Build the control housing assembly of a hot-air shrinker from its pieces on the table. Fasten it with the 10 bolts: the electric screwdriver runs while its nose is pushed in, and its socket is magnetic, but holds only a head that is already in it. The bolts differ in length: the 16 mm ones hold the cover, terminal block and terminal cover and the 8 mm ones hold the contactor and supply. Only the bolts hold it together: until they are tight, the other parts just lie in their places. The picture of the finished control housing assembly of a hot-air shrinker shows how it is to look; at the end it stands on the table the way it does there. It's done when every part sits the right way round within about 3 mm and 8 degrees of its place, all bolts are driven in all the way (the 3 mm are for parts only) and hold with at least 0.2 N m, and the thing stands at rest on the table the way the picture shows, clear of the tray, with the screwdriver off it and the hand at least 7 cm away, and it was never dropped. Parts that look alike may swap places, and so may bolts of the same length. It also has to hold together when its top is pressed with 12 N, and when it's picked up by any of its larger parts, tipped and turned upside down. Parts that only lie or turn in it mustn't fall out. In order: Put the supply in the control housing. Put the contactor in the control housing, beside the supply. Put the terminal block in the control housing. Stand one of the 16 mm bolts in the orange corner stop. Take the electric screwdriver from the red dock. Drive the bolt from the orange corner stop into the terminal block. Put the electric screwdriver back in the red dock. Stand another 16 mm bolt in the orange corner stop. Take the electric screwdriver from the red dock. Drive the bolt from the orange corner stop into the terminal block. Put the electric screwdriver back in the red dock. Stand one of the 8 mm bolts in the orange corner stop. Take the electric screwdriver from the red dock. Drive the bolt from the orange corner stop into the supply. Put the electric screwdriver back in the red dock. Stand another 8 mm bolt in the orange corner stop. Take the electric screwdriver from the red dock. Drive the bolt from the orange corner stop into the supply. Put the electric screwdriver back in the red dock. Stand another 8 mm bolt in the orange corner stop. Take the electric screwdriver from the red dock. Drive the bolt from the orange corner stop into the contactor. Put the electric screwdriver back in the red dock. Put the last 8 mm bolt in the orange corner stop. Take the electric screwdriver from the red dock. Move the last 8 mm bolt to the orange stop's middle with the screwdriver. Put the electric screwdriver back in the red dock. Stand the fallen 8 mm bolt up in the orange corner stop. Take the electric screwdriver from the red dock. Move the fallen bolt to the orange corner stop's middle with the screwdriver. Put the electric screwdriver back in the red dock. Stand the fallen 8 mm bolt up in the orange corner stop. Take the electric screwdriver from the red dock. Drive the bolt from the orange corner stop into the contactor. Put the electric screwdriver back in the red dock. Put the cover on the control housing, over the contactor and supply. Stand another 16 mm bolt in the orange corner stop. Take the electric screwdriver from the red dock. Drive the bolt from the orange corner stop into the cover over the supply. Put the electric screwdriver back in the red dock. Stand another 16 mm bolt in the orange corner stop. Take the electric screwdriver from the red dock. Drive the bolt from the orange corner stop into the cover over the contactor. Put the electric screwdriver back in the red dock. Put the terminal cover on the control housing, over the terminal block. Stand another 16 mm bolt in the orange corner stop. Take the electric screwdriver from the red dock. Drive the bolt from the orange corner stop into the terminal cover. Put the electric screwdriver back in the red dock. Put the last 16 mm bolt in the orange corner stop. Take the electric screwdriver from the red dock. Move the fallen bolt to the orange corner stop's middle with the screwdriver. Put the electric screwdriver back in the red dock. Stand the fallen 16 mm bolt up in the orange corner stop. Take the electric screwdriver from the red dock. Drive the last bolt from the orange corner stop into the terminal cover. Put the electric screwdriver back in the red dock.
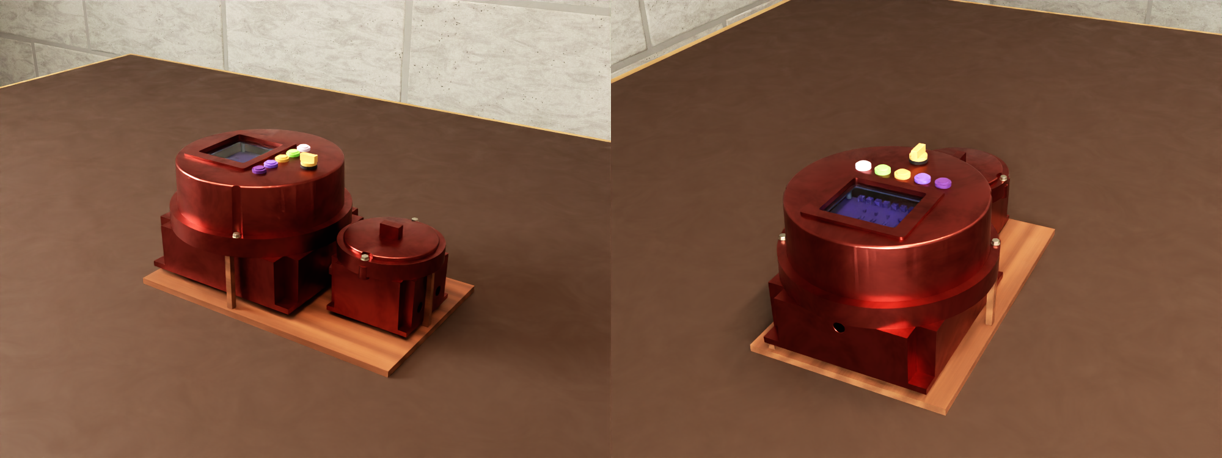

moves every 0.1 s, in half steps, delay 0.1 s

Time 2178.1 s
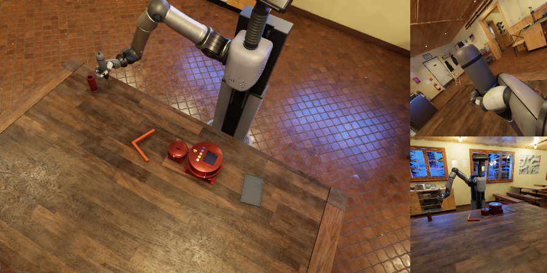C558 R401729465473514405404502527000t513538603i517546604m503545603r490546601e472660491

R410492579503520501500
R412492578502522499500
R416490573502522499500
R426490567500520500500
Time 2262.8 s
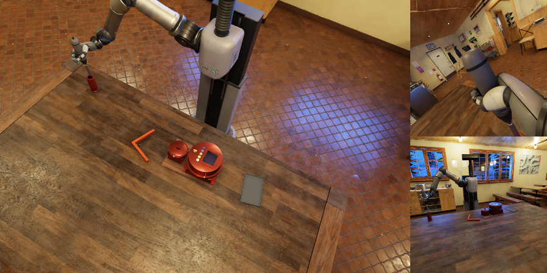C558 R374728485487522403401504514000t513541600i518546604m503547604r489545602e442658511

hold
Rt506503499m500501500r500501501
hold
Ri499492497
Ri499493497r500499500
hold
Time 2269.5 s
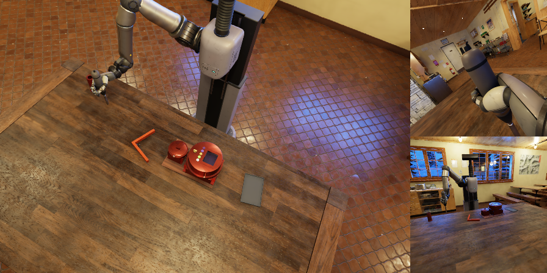C558 R406733440500521402400502500000t513541601i518546604m503548604r489544601e445655496

R582516409501492502500
R583516411501490502500
R587514413499490503500
R589514416498490501500
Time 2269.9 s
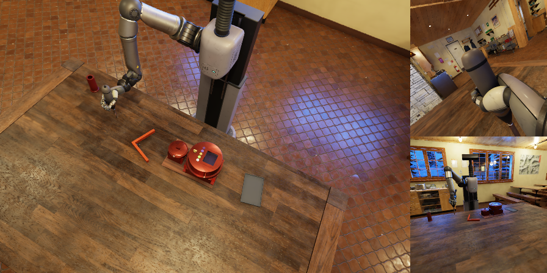C558 R420737423505520402400501495000t513541601i518546604m503548604r489544601e445659485

R594514420500492500500e490542469
R597514421500492500500e451576519
R589512428500492500500e429604549
R569510441499492503500e443604540
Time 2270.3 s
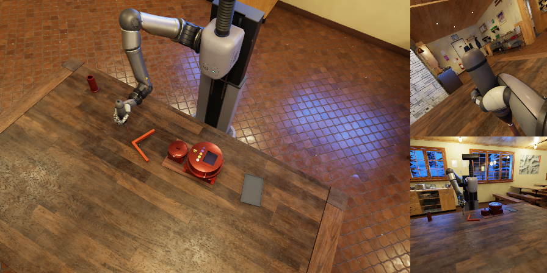C558 R437740407510519402401501490000t513541601i518546604m503548604r489544601e443667479

R551512457e467584516
R532520476
R517524489
R506518499
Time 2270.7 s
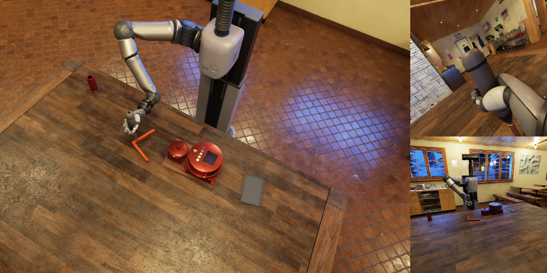C558 R447743398513519403401500487000t513541601i518546604m503548604r489544601e436683483

hold
hold
hold
hold
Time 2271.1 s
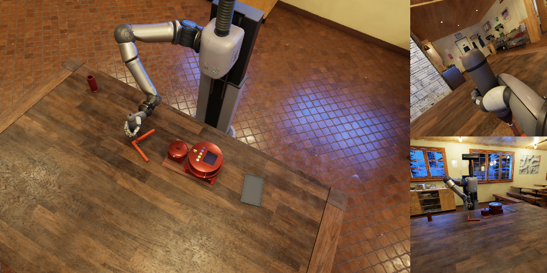C558 R447746397513519403401500486000t513541601i518546604m503548604r489544601e436685481

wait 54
R507502503
R513510506
R516516507
R516520507
R510518505
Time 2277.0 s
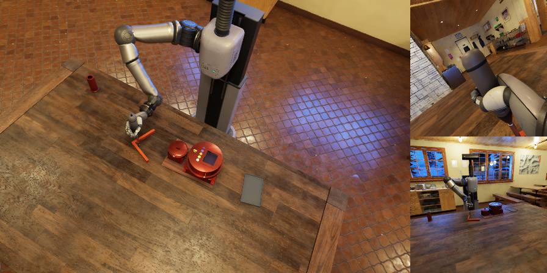C558 R449748398513519403401500486000t513541601i518546604m503548604r489544601e436686480

R507516503
R504514502
R503514501
R503510501
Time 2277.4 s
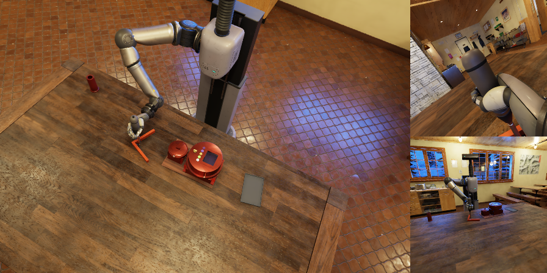C558 R450751399513519403401500486000t513541601i518546604m503548604r489544601e437688478

hold
hold
hold
hold
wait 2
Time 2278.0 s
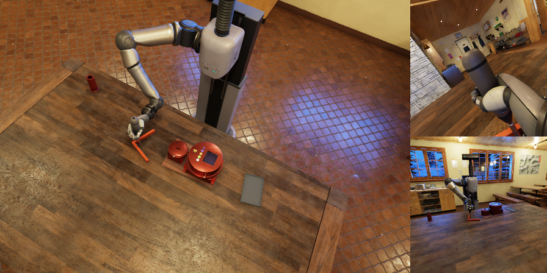C558 R450753398513519403401500486000t513541601i518546604m503548604r489544601e437689477

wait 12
R503498501
R501500502
hold
R500500500
R500500500
R500502500
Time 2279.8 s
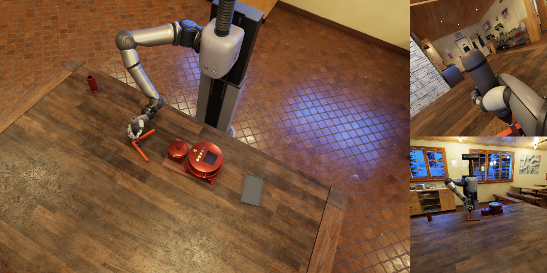C558 R449753398513519403401500486000t513541601i518546604m503548604r489544601e437690477

R500502500
R501502502
R503502501
hold
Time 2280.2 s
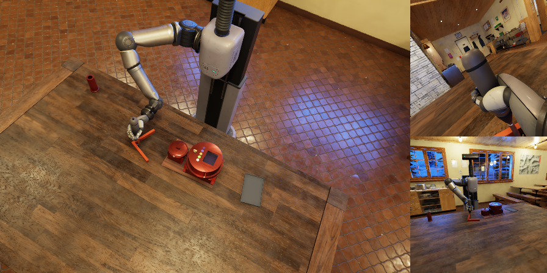C558 R449754398513519403401500486000t513541601i518546604m503548604r489544601e437690477

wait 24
R503498501
R504498500
R507498500
R507498500
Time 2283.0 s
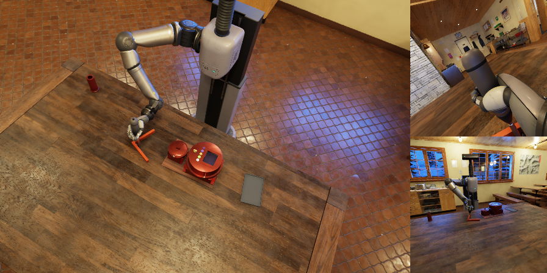C558 R449755398513519403401500486000t513541601i518546604m503548604r489544601e437690477

R509498499
R511498498
R514498496
R515498493
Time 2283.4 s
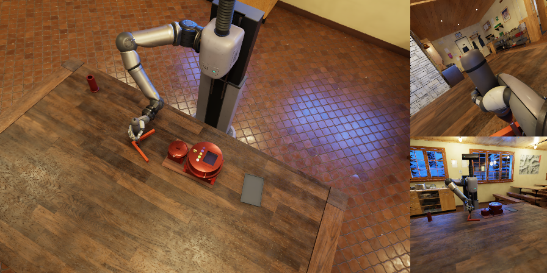C558 R450755398513519403401500486000t513541601i518546604m503548604r489544601e437691476

R515498493
R515498493
R515498493
R515496493
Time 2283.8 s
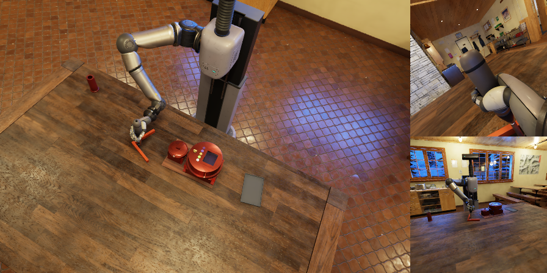C558 R452755397513519403401500486000t513541601i518546604m503548604r489544601e438691474

R515496493
R515496493
R515496493e501510497
R515496493
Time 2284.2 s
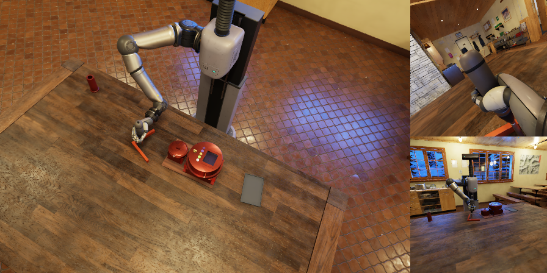C558 R455755395513519403401500486000t513541601i518546604m503548604r489544601e439691473

R513498494
R515498493e500512500
R516498495
R516498495e498516504
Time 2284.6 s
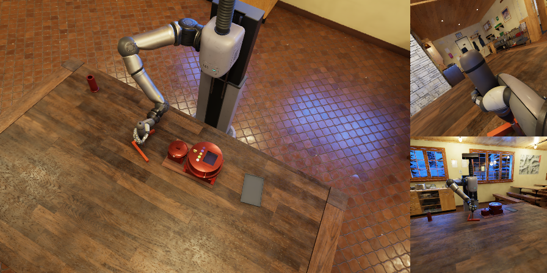C558 R457755394513519403401500487000t513541601i518546604m503548604r489544601e439693472

R516498495
R516498495e498514501
R517498497
R515498498e499514503
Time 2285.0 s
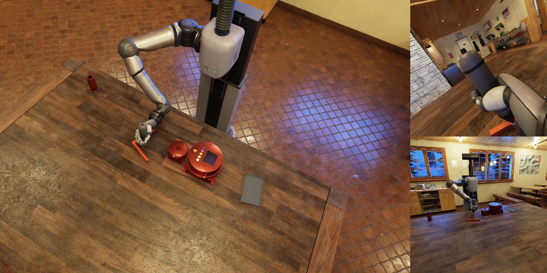C558 R459755393513519403401500486000t513541601i518546604m503548604r489544601e439695472

R515496498
R515496498e498512501
R517496497
R517498497
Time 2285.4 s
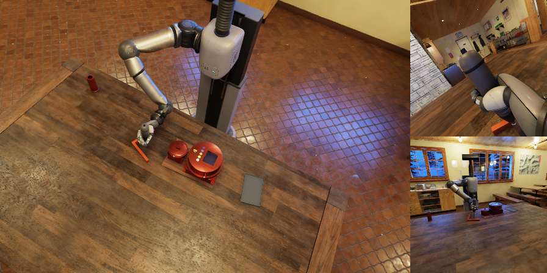C558 R461755392513519403401500486000t513541601i518546604m503548604r489544601e439697472

R517498497
R518498498
R516498499
R514498500
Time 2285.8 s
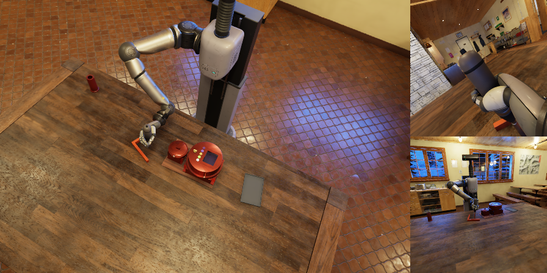C558 R464755392513519403401500486000t513541601i518546604m503548604r489544601e439700472

R514498500
R515498502
R515498502
R515498505
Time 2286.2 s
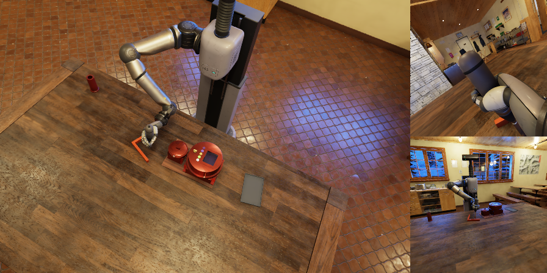C558 R466755392513519403401500486000t513541601i518546604m503548604r489545601e440701471

R513498506
R511498507
R511498507
R511498510
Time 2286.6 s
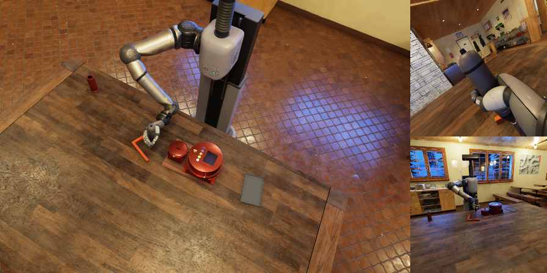C558 R468755392513519403401500486000t513541601i518546604m503548604r489545601e440702471

R511498510
R510498513
R508498514
R508498514
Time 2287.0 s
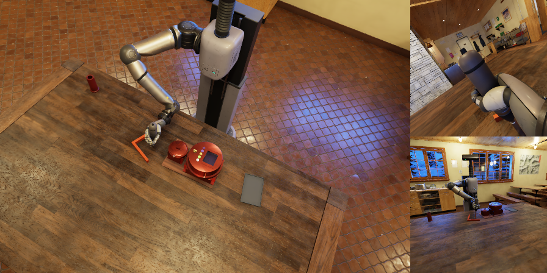C558 R469755394513519403401500486000t513541601i518546604m503548604r489545601e440702471

R506498513
R503498512
R503498512
R503498512
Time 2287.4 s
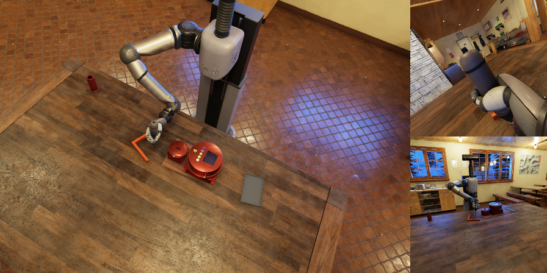C558 R470755396513519403401500486000t513541601i518546604m503548604r489545601e440702472

R501498513
R498498513
R497498511
R497498511
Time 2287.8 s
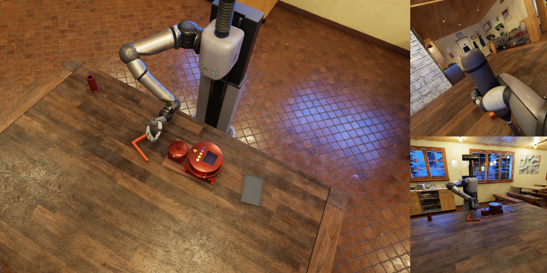C558 R470755398513519403401500486000t513541601i518546604m503548604r489545601e439702473

R495498510
R495498510
R492498510
R492498510
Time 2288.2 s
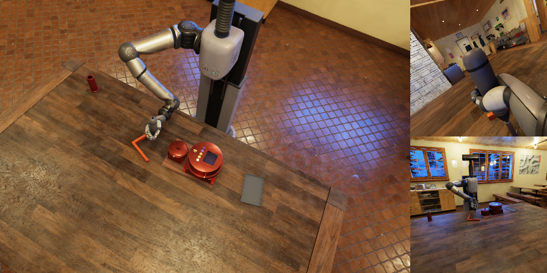C558 R468755400513519403401500486000t514540601i518546604m503548604r489545601e438702474

R491498508
R491498508
R494498506
R499498506
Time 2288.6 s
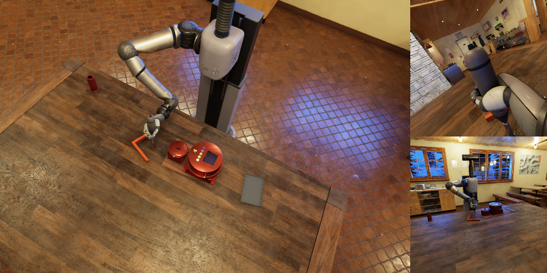C558 R467755402513519403401500486000t514540601i518546604m503548604r489544601e437701476

hold
hold
hold
hold
hold
